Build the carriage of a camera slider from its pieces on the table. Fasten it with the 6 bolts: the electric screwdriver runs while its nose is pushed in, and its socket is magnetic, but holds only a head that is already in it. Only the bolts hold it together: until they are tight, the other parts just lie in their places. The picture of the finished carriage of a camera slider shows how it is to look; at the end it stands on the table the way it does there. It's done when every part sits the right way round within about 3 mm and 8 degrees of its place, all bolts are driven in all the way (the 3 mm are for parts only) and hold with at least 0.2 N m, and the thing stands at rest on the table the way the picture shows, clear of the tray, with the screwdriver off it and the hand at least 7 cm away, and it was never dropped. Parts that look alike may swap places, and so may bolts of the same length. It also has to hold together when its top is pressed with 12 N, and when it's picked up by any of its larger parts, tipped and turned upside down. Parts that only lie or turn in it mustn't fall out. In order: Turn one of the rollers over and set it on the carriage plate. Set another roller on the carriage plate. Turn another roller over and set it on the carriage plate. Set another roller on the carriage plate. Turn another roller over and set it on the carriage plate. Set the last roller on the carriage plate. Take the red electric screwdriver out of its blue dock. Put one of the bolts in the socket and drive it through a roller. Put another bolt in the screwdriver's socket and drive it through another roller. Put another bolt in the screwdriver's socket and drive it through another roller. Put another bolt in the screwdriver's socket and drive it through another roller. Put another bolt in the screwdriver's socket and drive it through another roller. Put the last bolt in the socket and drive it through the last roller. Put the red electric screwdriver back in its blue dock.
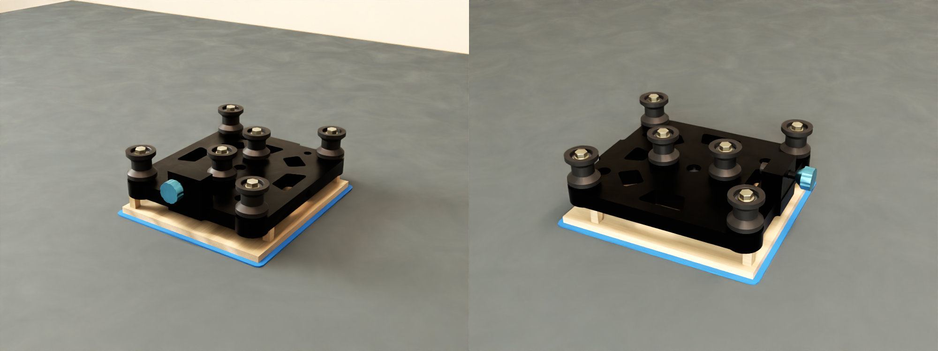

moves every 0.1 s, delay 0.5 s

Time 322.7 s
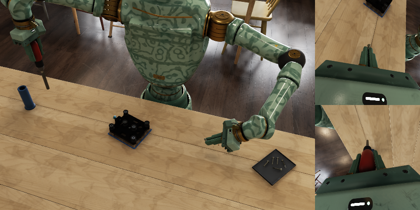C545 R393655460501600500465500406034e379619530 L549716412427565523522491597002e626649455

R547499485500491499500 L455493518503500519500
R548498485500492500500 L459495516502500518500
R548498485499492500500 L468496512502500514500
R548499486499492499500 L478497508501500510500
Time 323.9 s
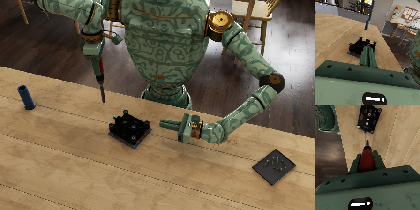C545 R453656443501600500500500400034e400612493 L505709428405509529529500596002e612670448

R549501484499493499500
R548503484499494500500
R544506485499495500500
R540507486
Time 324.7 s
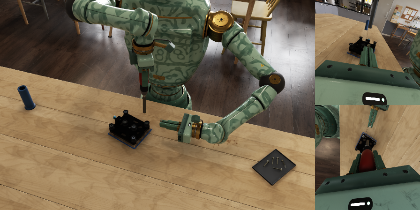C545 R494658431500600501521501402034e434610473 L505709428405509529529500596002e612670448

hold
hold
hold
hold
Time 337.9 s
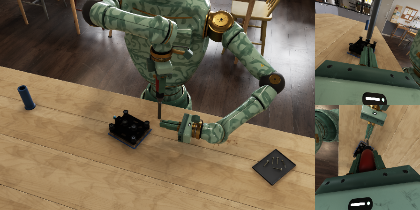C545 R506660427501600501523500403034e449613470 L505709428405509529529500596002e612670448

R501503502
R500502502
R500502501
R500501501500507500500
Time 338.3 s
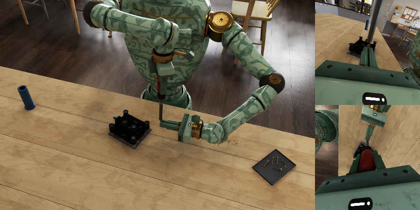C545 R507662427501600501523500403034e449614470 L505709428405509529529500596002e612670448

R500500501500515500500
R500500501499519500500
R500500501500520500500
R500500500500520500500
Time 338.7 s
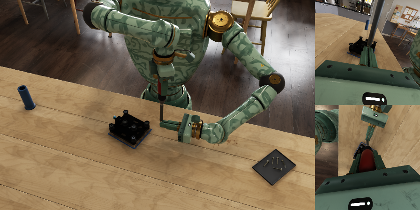C545 R508664428501600501523500403034e449615469 L505709428405510529529500596002e612670448

R500500501500520500500 L500498500
R500500501500520500500
R500500501500520500500
R501499501500520500500
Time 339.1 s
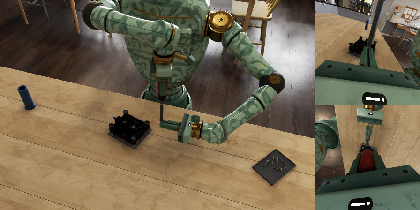C545 R508664428501600500502500400034e449615469 L505709428405510529529500596002e612670448

R501499501500520500500
R500499501500520500500 L500499501
R500499501500519500500
R500499501500519500500
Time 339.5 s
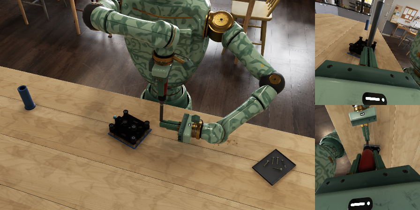C545 R508665427501600500472500404034e449616469 L505709428405509529529500596002e612670448

R500499501500519500500
R500499501500513500500
Re499505498
Le499497499
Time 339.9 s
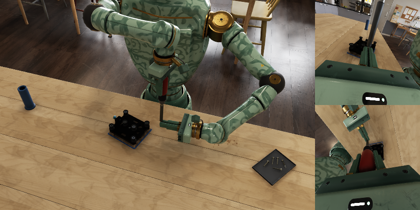C545 R508665427501600499445500416034e449616469 L505709428405510529529500596002e612670448

hold
hold
hold
hold
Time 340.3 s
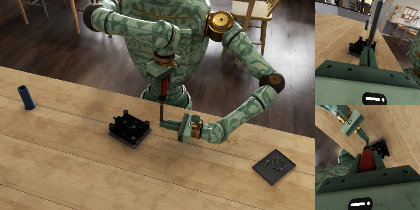C545 R508665427500600499428500430034e449617469 L505709428405510529529500596002e612670448

hold
hold
hold
hold
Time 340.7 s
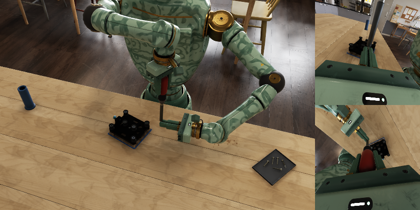C545 R508664427500600499428500430034e449617468 L505709428405510529529500596002e612669448

hold
hold
hold
hold
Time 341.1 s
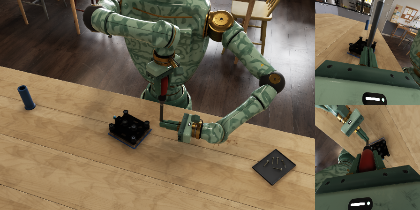C545 R508665427500600499428500430034e449617468 L505709428405510529529500596002e612669448

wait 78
L500499501500500500514
hold
hold
hold
R497498502 L503500499
R490498504 L510499497
R481497506500497500500 L518499495502500498500
R474497507500491500500 L525499493508499493500
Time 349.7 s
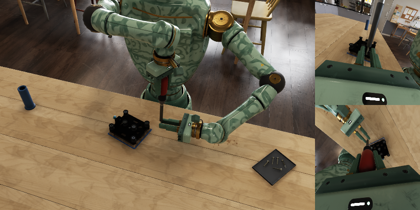C545 R508665427500600499428500430034e449617468 L505709428405510529529500596016e612669448

R470497506500485500500 L529500492515498488500
R470498506500482500500 L528501492522496484500
R471499505500482500500 L525503492525495481503
R471499504500482500500 L523503492526493480500
R471499504501481500500 L523504492526492479496e507479501
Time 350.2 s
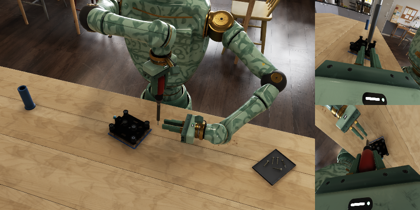C545 R504665428500600499430500429034e444617469 L509709427405510529529498596016e614668449

R471500505501481500500 L523504492526490479500
R471500505500482500500 L524503492525489479500
R472500505500482500500 L524504493525488480500
R472500504500482500500 L525505493525486480500
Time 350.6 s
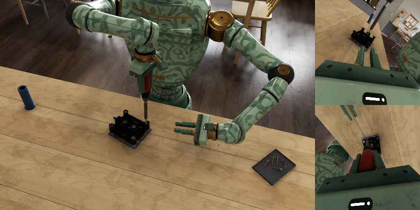C545 R491664430501600499449500414034e432616472 L521709424407522529520465591020e619660451

R471500504500482500500e479503511 L525504493524485480500
R471500504500481500500 L526503493523484480503
R471500505500481500500 L525503493522483481500
R474503505500483500500 L526505493522482481496
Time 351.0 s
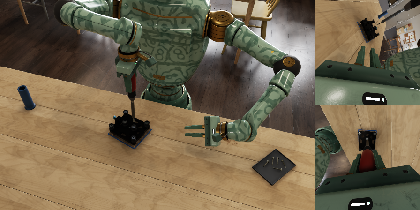C545 R479665432501600500474500403034e421615476 L532711421412538528492430571016e623653452

R479506503500487501500 L525504492521481481500e507496506
R485509503500491501500 L526503492520480481500
R493511502500495500500 L526503492519478481500e507498506
R498508501e497503501 L526502492518477482500
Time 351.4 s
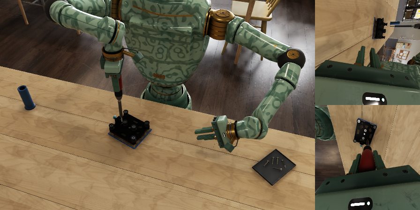C545 R466665433502600500502500400034e412616481 L543712418419553526458417537018e625646454

R500505501 L526503493518476482500e504497505
L526501492516476482503
L526504493515475483500
L525503491514474483496e503501504
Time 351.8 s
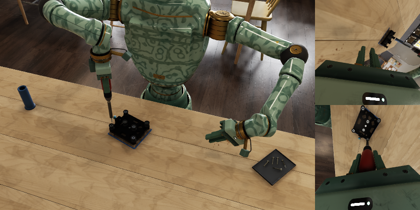C545 R457669434501600500522500402034e405618485 L553714415428566523432427496014e627644456

L526504492514473483500
L527503492512472484500
L526503491511471484500
L526503491510471485500
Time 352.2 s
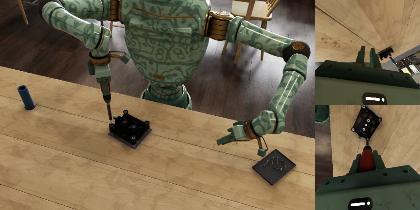C545 R456671435502600500523500403034e404619485 L564715412440578519425453454017e629642459

L525502491508471485500
L525502492507470485503
L525501492506469486500
L526502492505469486497
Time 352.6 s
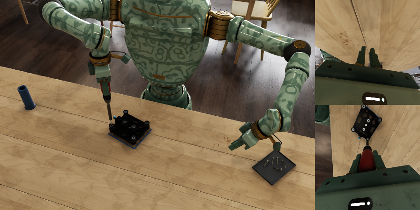C545 R456671435502600500523500403034e404619485 L575717407453587514443482420013e630642460

L527502492504469486500
L527501493502468487500
L527501493501468488500
L525503493500469489500
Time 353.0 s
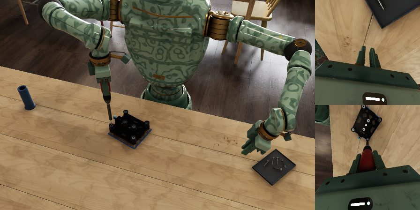C545 R456671434502600500523500403034e404619485 L586718402468594509481503402015e631641461

L522508493499473490500
L517511494498479492500
L509512498499488495500
L503511500
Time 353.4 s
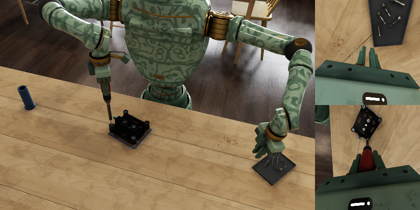C545 R456671434502600500523500403034e404619485 L598720398484599504529508405012e631641462

hold
L500501501
hold
hold
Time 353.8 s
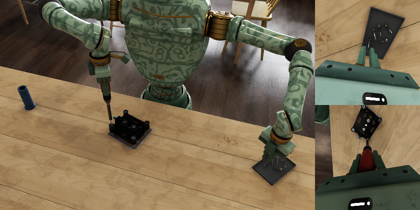C545 R456671434502600500523500403034e404619485 L608723395498600500564501423012e631641461

hold
hold
hold
hold
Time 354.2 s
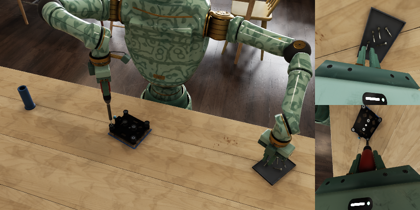C545 R456671434502600500523500403034e404619485 L609726394500600500567500426012e630642460

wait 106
R500499500
R500501500
R500503500
R500503500
R500502501
R500502501
R500502501
R500502501
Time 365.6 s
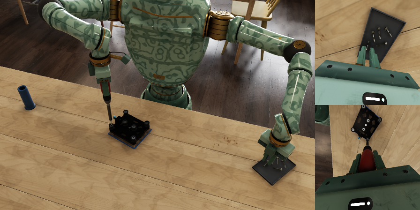C545 R456672434502600500523500403034e405619485 L609726395500600499567500426012e630642460

R500502501
R500503501
R500504501
R500505500
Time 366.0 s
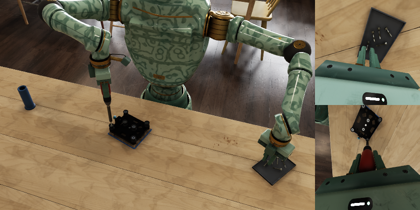C545 R456674434502600500523500403034e404620484 L609726395500600499567500426012e630642460

R500505500
R500504501
R500503501
R500503501
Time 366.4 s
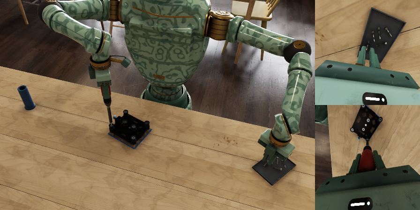C545 R456676434502600500523500403034e404621484 L609726395500600499567500426012e630642460

R500502501
R500502501
R500502501
R500498501
